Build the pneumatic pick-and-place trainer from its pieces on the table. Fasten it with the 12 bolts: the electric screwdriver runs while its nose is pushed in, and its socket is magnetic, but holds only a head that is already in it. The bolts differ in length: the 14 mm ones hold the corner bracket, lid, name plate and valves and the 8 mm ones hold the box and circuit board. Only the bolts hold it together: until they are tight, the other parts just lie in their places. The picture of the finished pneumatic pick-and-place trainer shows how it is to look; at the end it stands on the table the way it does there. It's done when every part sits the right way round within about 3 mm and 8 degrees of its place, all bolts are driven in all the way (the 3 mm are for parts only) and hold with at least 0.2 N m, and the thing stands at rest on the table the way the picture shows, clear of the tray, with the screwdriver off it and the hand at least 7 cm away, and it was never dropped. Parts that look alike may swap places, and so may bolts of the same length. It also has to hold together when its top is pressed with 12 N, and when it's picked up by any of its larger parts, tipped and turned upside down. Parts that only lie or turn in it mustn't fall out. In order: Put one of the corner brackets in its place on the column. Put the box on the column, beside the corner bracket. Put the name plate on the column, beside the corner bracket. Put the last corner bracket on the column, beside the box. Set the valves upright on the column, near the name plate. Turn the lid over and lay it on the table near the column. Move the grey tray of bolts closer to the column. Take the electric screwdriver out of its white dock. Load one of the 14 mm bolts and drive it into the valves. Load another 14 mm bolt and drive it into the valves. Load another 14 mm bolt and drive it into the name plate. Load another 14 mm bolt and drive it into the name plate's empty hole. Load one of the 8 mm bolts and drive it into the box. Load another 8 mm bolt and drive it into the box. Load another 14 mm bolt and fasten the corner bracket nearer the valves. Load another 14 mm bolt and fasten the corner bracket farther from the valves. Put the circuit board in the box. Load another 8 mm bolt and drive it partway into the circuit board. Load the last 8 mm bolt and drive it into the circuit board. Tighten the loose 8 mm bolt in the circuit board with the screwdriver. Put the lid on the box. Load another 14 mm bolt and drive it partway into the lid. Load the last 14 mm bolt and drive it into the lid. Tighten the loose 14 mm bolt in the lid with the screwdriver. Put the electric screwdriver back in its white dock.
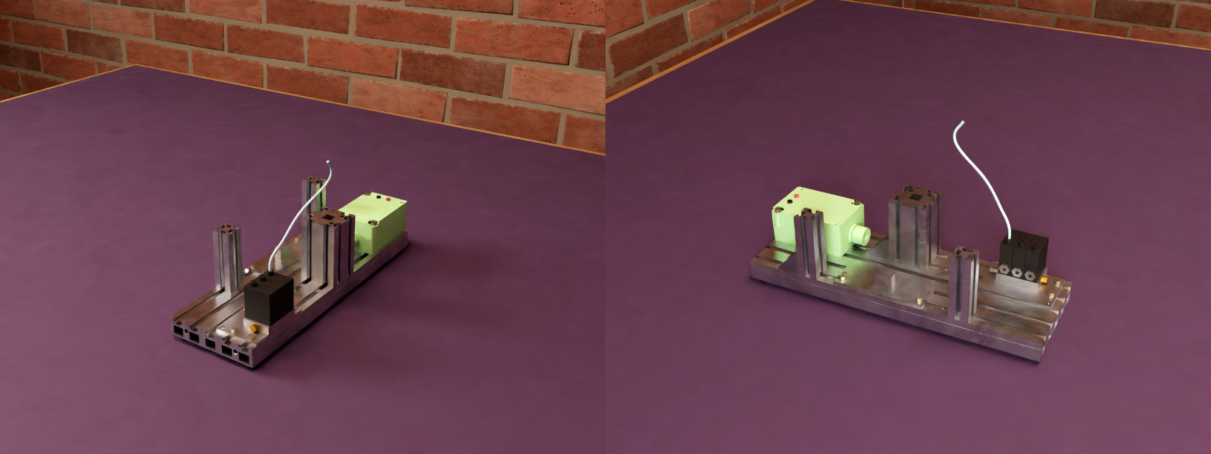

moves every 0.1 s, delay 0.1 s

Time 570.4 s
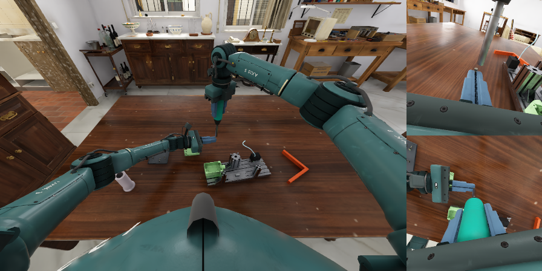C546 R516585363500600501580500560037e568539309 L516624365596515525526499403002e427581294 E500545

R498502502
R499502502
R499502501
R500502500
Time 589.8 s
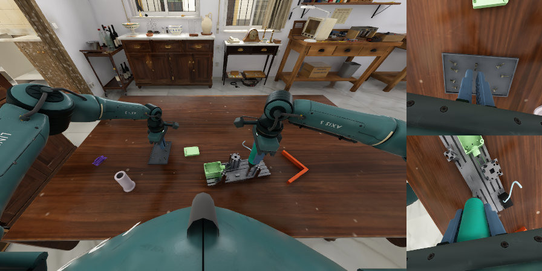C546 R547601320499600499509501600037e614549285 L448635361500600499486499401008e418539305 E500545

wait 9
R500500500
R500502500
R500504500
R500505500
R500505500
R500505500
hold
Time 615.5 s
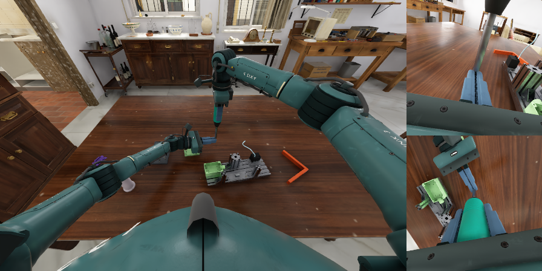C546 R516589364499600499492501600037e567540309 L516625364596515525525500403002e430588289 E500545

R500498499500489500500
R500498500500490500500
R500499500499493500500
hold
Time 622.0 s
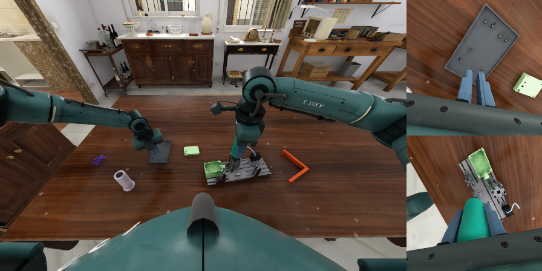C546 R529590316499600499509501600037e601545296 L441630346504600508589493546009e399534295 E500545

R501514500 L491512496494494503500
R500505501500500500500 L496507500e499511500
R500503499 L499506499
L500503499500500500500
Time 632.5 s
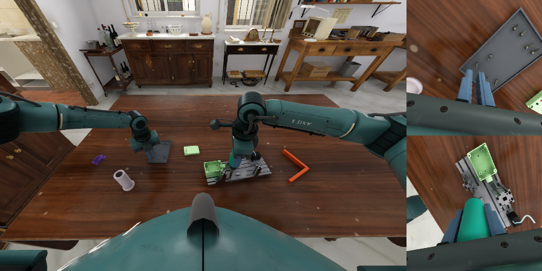C546 R529600317499600499509501600037e601549296 L438633345500600501585500553009e399537296 E500545

hold
R500506499
hold
R501506500
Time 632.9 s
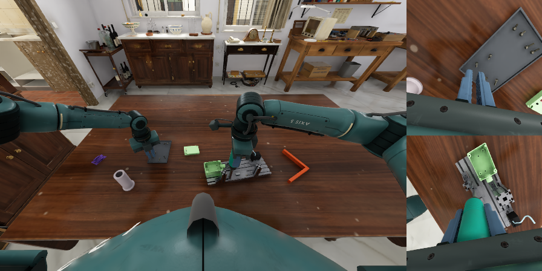C546 R529601317500600499509501600037e601549296 L438633345500600501585500553009e399537296 E500545

hold
hold
hold
hold
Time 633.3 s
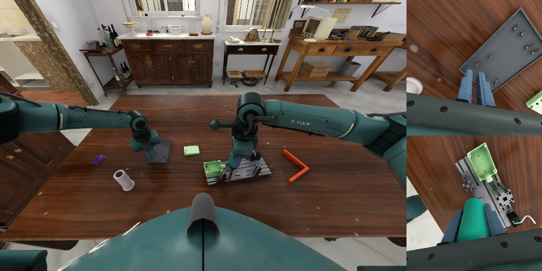C546 R529601317500600499509501600037e601549296 L438633345500600501585500553009e399537296 E500545

R500506500
hold
hold
hold
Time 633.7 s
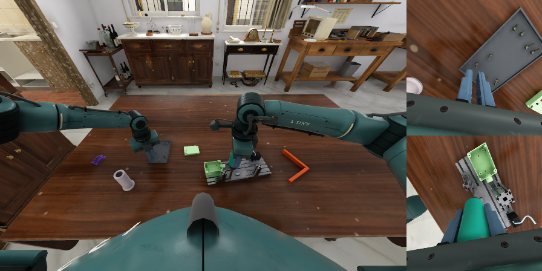C546 R529601317500600499509501600037e601549296 L438633345500600501585500553009e399537296 E500545

hold
R500506500
hold
hold
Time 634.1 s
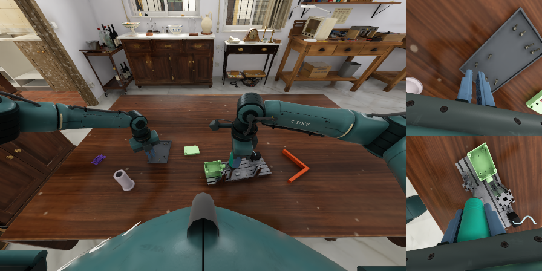C546 R529601317500600499509501600037e601549296 L438633345500600501585500553009e399537296 E500545

R500506500
hold
hold
R501506500
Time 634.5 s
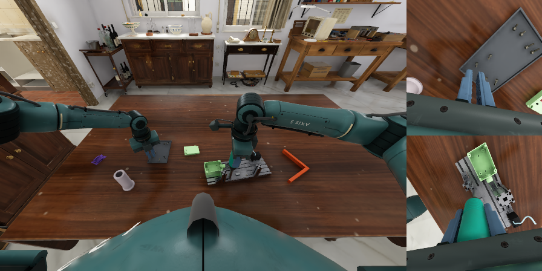C546 R529601317500600499509501600037e601549296 L438633345500600501585500553009e399537296 E500545

hold
hold
R500506500
hold
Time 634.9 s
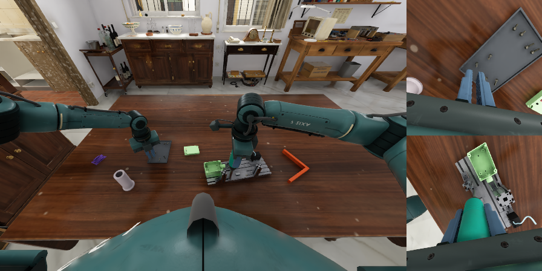C546 R529601317499600499509501600037e601549296 L438633345500600501585500553009e399537296 E500545

R500506500
hold
hold
R500506500
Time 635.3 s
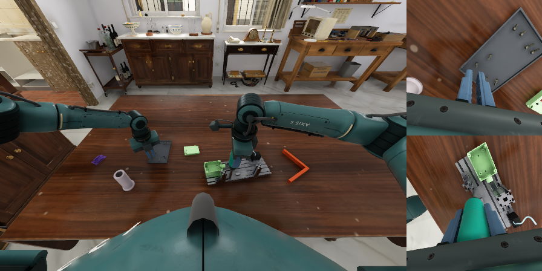C546 R529601317500600499509501600037e601549296 L438633345500600501585500553009e399537296 E500545

hold
R500507500
hold
R500506500
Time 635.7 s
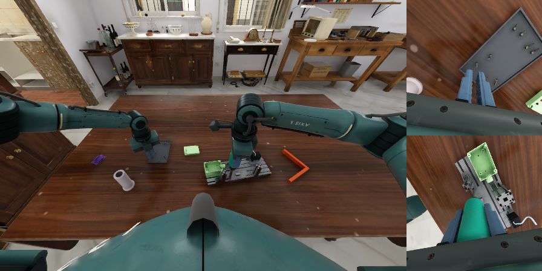C546 R529602317500600499509501600037e601549296 L438633345500600501585500553009e399537296 E500545

hold
hold
hold
hold
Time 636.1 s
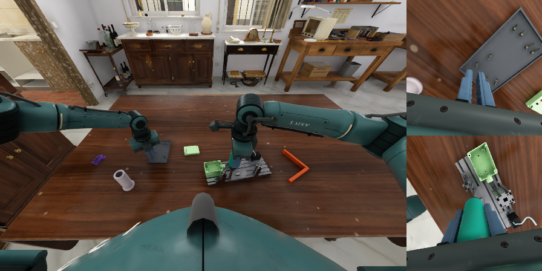C546 R529602317500600499508501600036e601549296 L438633345500600501585500553009e399537296 E500545

hold
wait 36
R500504500
R500503500 L500502500500499500500
R500500500 L500504501500497500500
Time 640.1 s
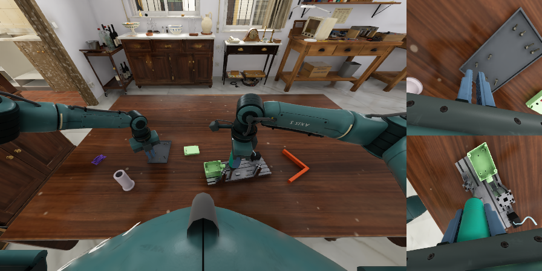C546 R529601317500600499509501600036e601549296 L438633345500600501585500553009e399537295 E500545

R500497500 L501507501500496500500e500509500
R501493499 L501511501500495500500
R500487499 L500512501500495500500
R500479500 L500510501
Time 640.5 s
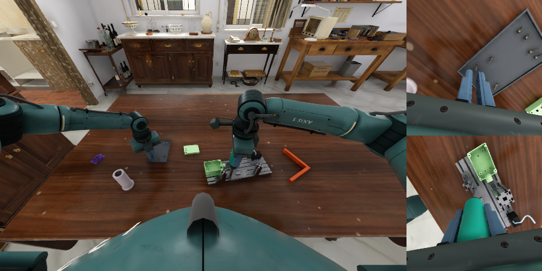C546 R529597316499600499509501600036e601547295 L438635345500600501581500559009e400539295 E500545

R499479500 L500508500500499500500
R499482500 L500507500
R500485500 L501504500
R500489500 L500502500
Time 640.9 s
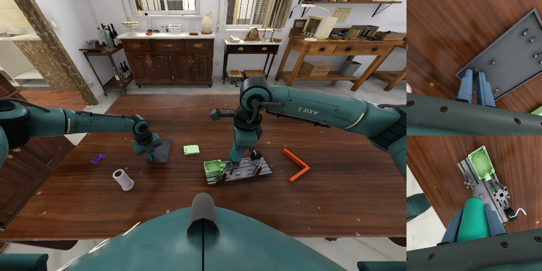C546 R528590316499600499509501600036e601545296 L438638345500600500581500559009e400541296 E500545

R500493500 L500502500500500500491
hold
hold
L499502499
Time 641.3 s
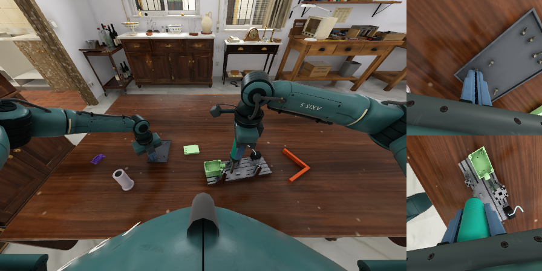C546 R528588316500600499509501600036e600543296 L438638345500600501581499559002e400541296 E500545

R500498500 L499500499
R500494500 L499497499
R500488501 L500492500
R500483502500501500500 L502486501501501500500
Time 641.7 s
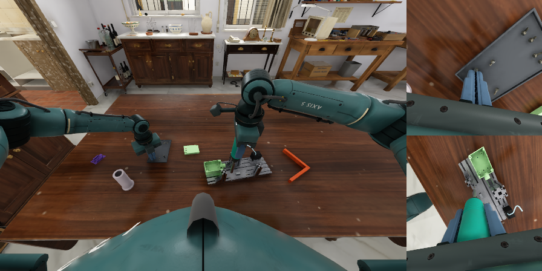C546 R529587316500600499509501600036e601543296 L438637345500600500581500559002e400541296 E500545

R498481506500504500500 L507483503504504499500
R496480514500508500500 L514483505508509497500
R493484523500512500500e488488508 L525487509514516495500
R492489532501516500500 L536492513519523493500
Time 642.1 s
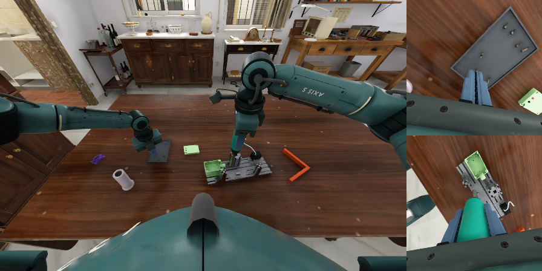C546 R527579322499600499520501598036e597538299 L444630347505599512587490548002e398537295 E500545

R490494538501519500500 L544494515523527492500
R489496542500522500500 L549495514525529491500
R489496543500522500500 L551495514526530490500
R489496542501522500500 L550496513526530490500
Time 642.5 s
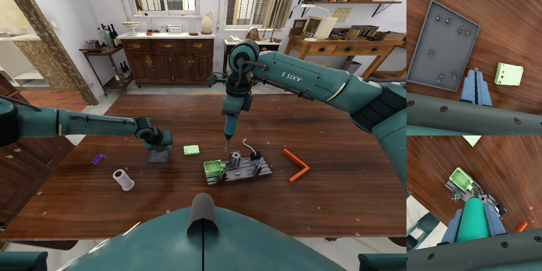C546 R523577339499600499547502588036e588536303 L464628354526588538595470503002e398540295 E500545

R489496542501522500500 L551495513526530490500
R489497542501522500500 L551494512526530490500
R491499538501520500500 L549494511526530490500
R492502532501516499500 L549493510527530490500
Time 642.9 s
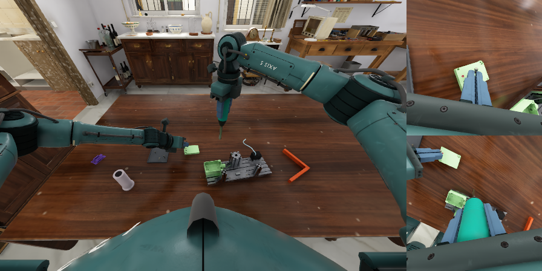C546 R519577356499600499572501569036e575534307 L485626359557566549581467451002e401550296 E500545

R494506523501512500500 L550493510527530490500
R496510514501507500500 L549494509526529491500
R499510507 L547495507525528491500
R499507502500501500500 L541495505522525492500e539520508
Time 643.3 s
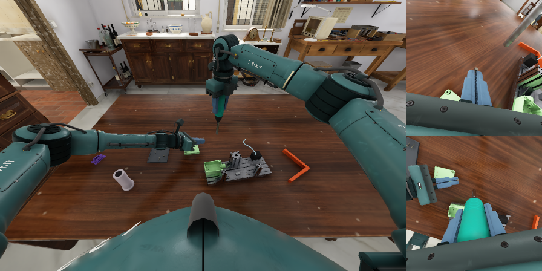C546 R517580362499600500580501560036e569535309 L503624362581542540552481416002e409559298 E500545

R499504500 L532496503518520493500
L522497502512514496500
L512499501507508498500
hold
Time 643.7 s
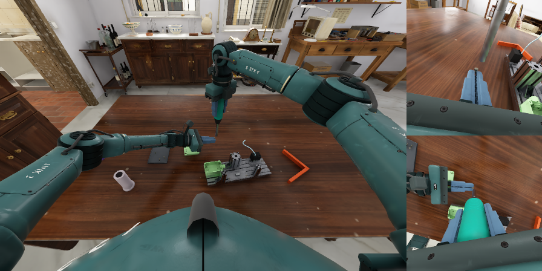C546 R517583363499600500580501560036e568537309 L515624364593527524526499403002e425567301 E500545

hold
hold
L500500500
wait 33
R500500500
R500501501
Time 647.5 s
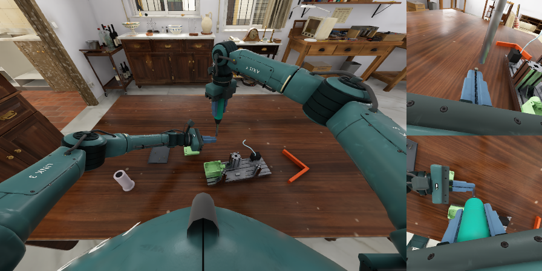C546 R517583363499600500580501560036e568537309 L515623364593527524525500403002e425567301 E500545

R499502501
R498503502
R499504501
R499504501
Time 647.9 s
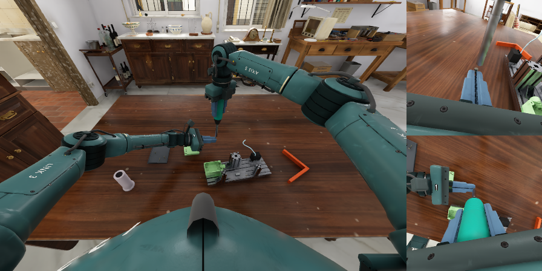C546 R516585363499600500580501560036e567538309 L515623364593527524525500403002e425567301 E500545

L500499500
R500500500
R500500500
hold
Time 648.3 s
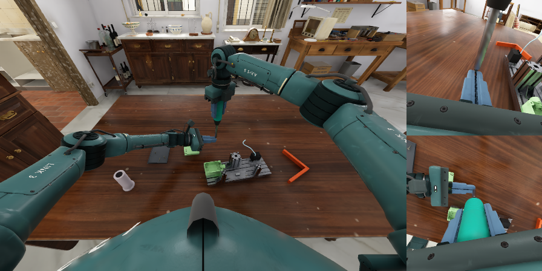C546 R516586364499600500580501560036e567538309 L515623364593527524525500403002e425567301 E500545

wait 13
R500499500
R500500500
hold
R500500499500497500500
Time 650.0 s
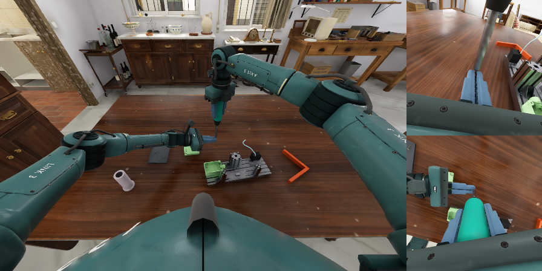C546 R516586364499600500580501560036e567538309 L515623364593527524525500403002e425567301 E500545

R500500499500494500500
R500500500500492500500
R500499500500490500500
R500498500500489500500
